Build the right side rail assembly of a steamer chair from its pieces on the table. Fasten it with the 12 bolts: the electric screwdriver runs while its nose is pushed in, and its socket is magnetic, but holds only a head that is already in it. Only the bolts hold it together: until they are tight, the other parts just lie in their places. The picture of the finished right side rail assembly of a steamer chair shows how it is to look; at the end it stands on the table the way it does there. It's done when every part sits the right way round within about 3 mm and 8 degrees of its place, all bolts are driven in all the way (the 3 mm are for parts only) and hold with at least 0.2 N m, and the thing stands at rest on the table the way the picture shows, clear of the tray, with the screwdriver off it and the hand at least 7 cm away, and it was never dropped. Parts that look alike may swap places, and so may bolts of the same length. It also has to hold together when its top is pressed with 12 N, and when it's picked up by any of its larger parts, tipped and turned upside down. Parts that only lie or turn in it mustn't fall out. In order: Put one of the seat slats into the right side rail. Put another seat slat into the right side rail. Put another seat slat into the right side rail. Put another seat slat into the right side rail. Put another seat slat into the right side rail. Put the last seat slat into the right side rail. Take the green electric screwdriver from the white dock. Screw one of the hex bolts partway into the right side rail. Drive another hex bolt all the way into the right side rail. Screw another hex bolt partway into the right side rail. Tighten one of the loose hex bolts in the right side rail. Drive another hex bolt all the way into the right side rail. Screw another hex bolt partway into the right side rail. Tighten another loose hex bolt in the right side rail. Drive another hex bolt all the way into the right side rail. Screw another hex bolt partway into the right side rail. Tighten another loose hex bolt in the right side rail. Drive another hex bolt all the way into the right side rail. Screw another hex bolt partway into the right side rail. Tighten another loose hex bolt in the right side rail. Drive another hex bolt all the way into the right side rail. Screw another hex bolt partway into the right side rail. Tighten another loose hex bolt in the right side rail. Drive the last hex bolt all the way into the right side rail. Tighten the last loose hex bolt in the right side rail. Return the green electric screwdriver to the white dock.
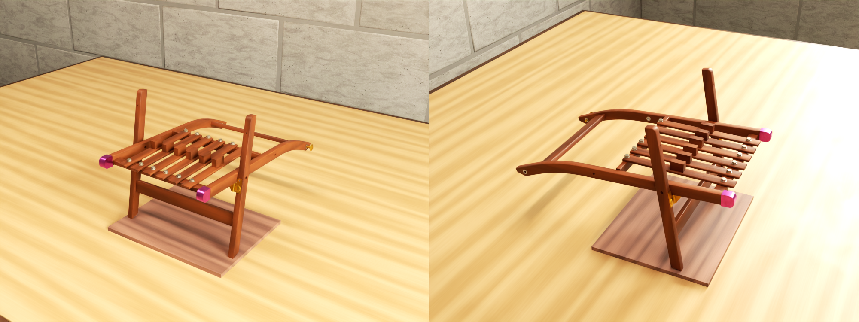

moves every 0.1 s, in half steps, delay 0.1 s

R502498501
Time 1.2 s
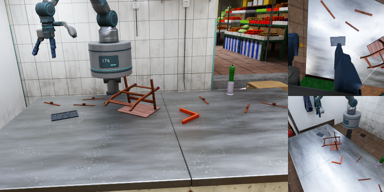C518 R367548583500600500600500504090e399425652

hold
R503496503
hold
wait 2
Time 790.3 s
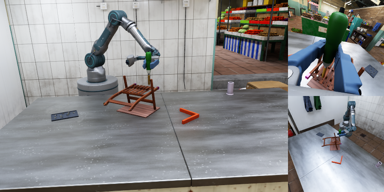C518 R499565585479510403402500521025e452496686

hold
hold
R499494502
hold
hold
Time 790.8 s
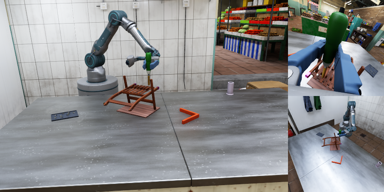C518 R499566585479510403402499522025e452496686

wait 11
R499498502
R499502502
R499504502
hold
hold
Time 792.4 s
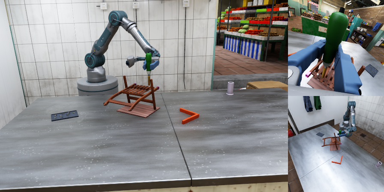C518 R499567585479510403402500522025e452497686

R498496500
hold
R500496502
R500498502
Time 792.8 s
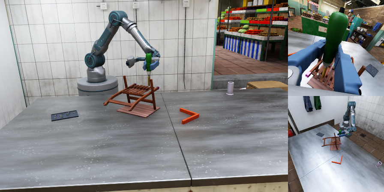C518 R499567585479510403402499522025e452497686

R499500502
R497500503
R497500503
R499500502
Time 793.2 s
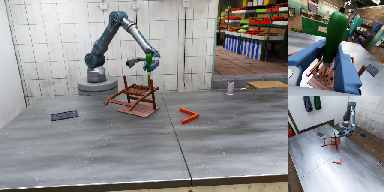C518 R499567585479510403402500522025e453497686

R499500502
R499500502
R499502502
R499496502
hold
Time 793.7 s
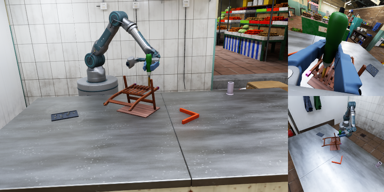C518 R499568585479510403402499522025e453498686

hold
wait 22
R497498503
hold
R495498503
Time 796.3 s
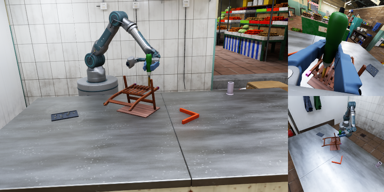C518 R499568585479510403402500522025e453498686

hold
hold
hold
hold
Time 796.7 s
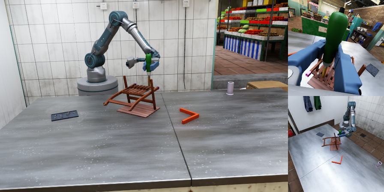C518 R499568585479510403402500522025e453497686

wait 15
R499498502
hold
R499502502
R499504502
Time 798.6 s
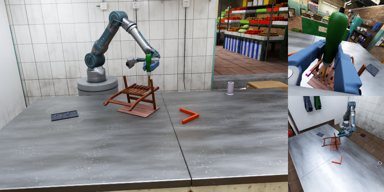C518 R499568585478510403402500522025e453498686

R499506502
R499506502
hold
hold
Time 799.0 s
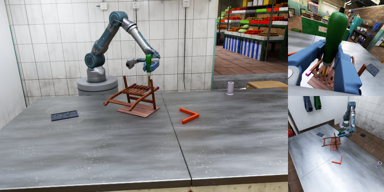C518 R499569585479510403402500522025e453498685

hold
hold
hold
hold
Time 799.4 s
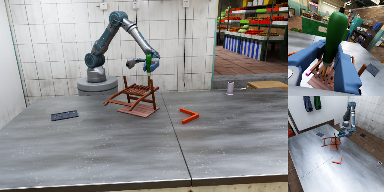C518 R499569585479510403402500522025e453498685

hold
R499500502
hold
hold
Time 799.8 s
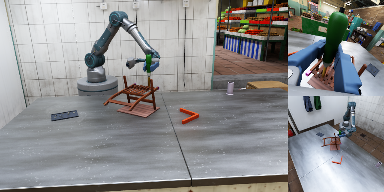C518 R499569585478510403402500522025e453498685

hold
hold
hold
hold
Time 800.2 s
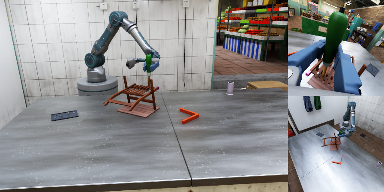C518 R499569585479510403402500522025e453498685

hold
hold
hold
hold
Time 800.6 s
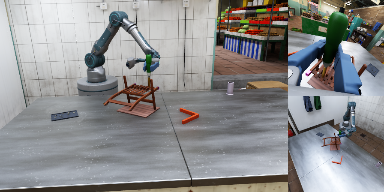C518 R499569585479510403402500522025e453498685

hold
hold
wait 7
R499496502
R499492502
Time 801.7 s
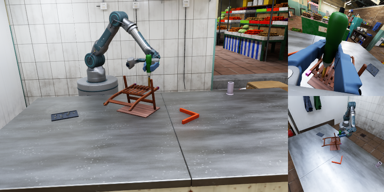C518 R499569585478510403402500522025e453498685

R495494497506500499500
R493498489514500497500
R492502481521500495500
R492504475527498494500
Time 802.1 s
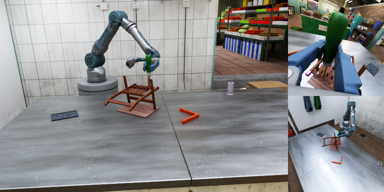C518 R499569584478514403402500522025e452497685

R492506473529498493500
R492508473529500493500
R492510473531500493500
R491512471531500493500
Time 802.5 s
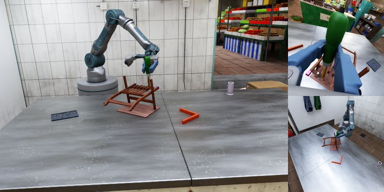C518 R497571578479537409402499522025e446494683

R492510475527498492500
R493508481521500493500
R495504489513500495500
R497500497508500498500
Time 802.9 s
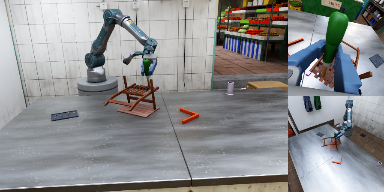C518 R496574573482552417402500521025e444494681

R498494499
R496490499
R495484497
R495480495
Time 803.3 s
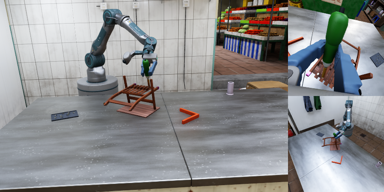C518 R496574572482555419402500521025e443494680

R496478491
R495478487
R496484491
R497490497
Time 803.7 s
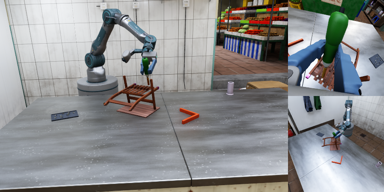C518 R495570570482555419402500521025e442494680

hold
hold
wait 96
R499494504498502500500
R502490508495508503500
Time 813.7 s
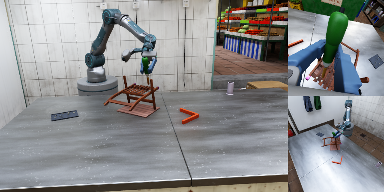C518 R495570569482555419402500521025e443494680

R505484513490514509500
R508478519484518512500
R510474524478520513500
R511472528475522514500
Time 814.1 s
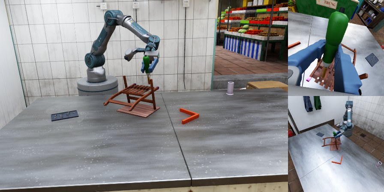C518 R497568571473549417404496529025e447496680

R509472531470522513500
R510476533470520511500
R507480531471516509500
R507484529473514508500
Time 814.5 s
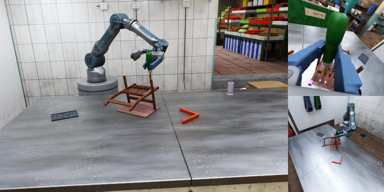C518 R499563578455527415411495545025e458504681

R506488525475510508500
R504494524479508505500
R502500516486506503500
R500506510492504502500
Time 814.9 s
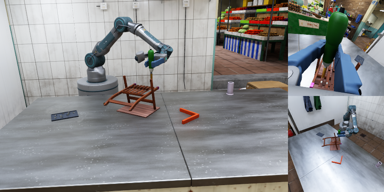C518 R501562582449512415414499552025e463509681

R499508504
R497504503
hold
hold
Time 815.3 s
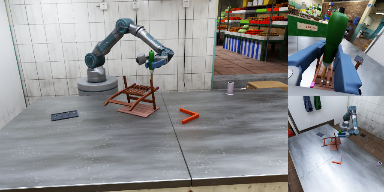C518 R501564583447509416415500553025e464510680

hold
R499496502
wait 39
R499498504
R500502508
R502506510
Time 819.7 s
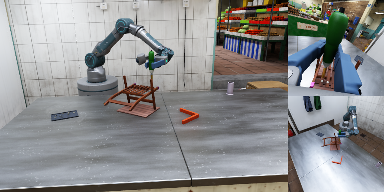C518 R501564583447510416415500553025e464510681

R502508510
R500508508
R499506506
R499504504
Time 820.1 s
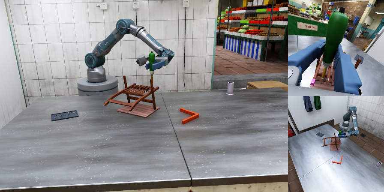C518 R502566585447509416415500553025e465511681

hold
hold
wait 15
R497498503
R499500502
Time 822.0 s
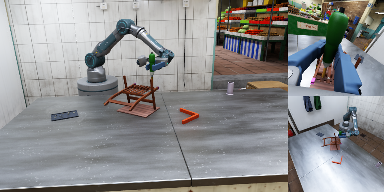C518 R502567585447510416415500553025e465511681

R499502502
hold
R497500503
R496502501
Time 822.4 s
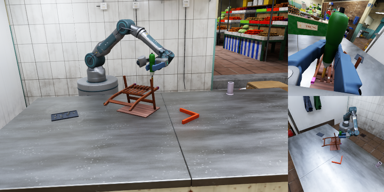C518 R502567585447509416415500553025e466512681

hold
R498502500
R499502502
R499504502
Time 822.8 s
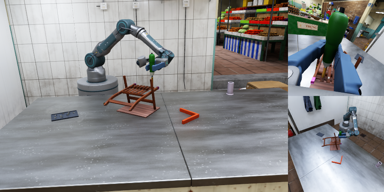C518 R502568585447510416415500553025e466512680

hold
hold
R498504500
hold
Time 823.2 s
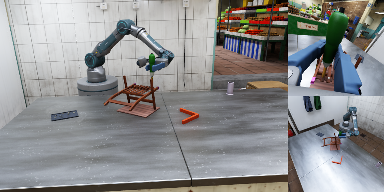C518 R502568585447509416415500553025e466512680

R499504502
R499504504
hold
R500504502
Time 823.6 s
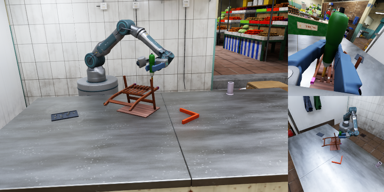C518 R502568585447509416415500553025e466512680

hold
hold
R499502502
hold
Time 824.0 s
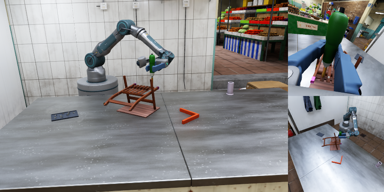C518 R502569585447510416415499553025e466512680

R499502502500500498500
hold
R499502502
hold
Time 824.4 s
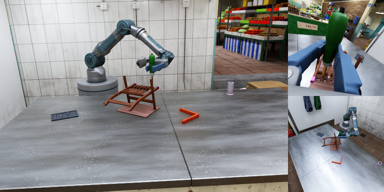C518 R502569585447509416415499553025e466512680

hold
R498504500
hold
hold
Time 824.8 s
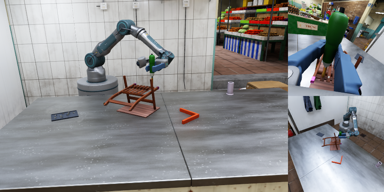C518 R502569585447510416415499553025e466512680

hold
hold
R499502502
hold
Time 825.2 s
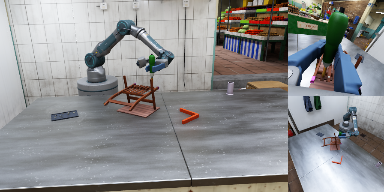C518 R502569585447510416415499553025e466512680

hold
hold
hold
hold
